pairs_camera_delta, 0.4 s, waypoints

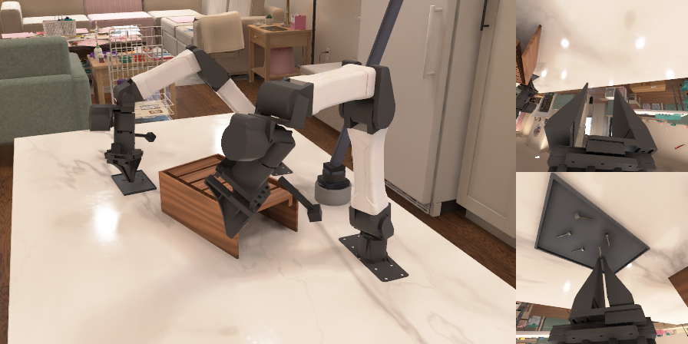R -367 19 1626, -5 98 18, 96 9 -25, 5. L -37 98 1003, -56 67 49, -32 37 -87, 45. Camera 1443, 0 -92 -40

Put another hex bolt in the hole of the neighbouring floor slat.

R: position x=-6 y=-10 z=+0 rotation rx=-0.4 ry=-30.3 rz=-12.1 grip=-3 | L: position x=+0 y=+0 z=+0 rotation rx=-0.1 ry=-0.2 rz=-0.5
